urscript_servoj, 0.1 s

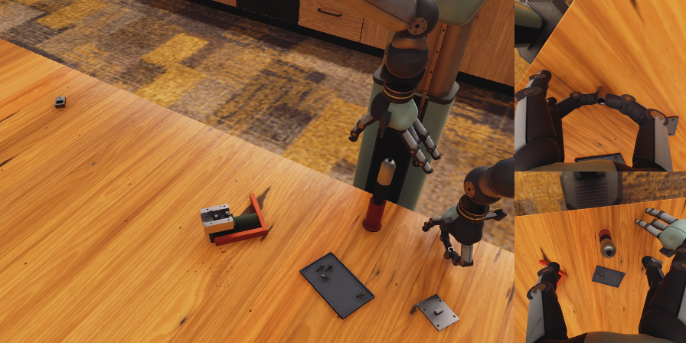R joints 96 -3 -110 112 -68 2 115, 313 64 1012, -9 -1 -100, 1 100 -1, 126, tips 0 -74 145, 23 103 129, 0 72 147, -23 103 129. L joints 42 56 -91 107 -54 -33 -7, 310 267 785, -4 -3 -100, 73 68 -5, 8, tips 0 15 128, 23 -78 145, 0 -10 130, -23 -78 145. Torso joints 885. Base. Camera 1122 255 1679, -61 -40 -69, -54 84 0
servoj([1.6721, -0.0546, -1.9178, 1.9603, -1.1837, 0.0400, 2.0044]) # right
rq_move(0) # right
set_thumb([0.000, -0.074, 0.145]) # right
set_index([0.023, 0.103, 0.129]) # right
set_middle([0.000, 0.072, 0.147]) # right
set_ring([-0.023, 0.103, 0.129]) # right
servoj([0.7345, 0.9736, -1.5949, 1.8656, -0.9491, -0.5717, -0.1275]) # left
rq_move(239) # left
set_thumb([0.000, 0.015, 0.128]) # left
set_index([0.023, -0.078, 0.145]) # left
set_middle([0.000, -0.010, 0.130]) # left
set_ring([-0.023, -0.078, 0.145]) # left
set_torso([0.885])
set_base([0.000, 0.000, 0.0000])

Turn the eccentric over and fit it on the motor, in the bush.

servoj([1.6370, 0.0942, -1.8914, 1.9451, -1.1219, 0.1470, 1.8919]) # right
rq_move(54) # right
set_thumb([0.000, -0.058, 0.149]) # right
set_index([0.023, 0.097, 0.134]) # right
set_middle([0.000, 0.048, 0.152]) # right
set_ring([-0.023, 0.099, 0.132]) # right
servoj([0.7524, 0.9994, -1.5856, 1.9184, -0.9523, -0.5896, -0.1469]) # left
rq_move(255) # left
set_thumb([0.000, 0.005, 0.123]) # left
set_middle([0.000, 0.007, 0.119]) # left
set_base([0.000, 0.000, 0.0002])
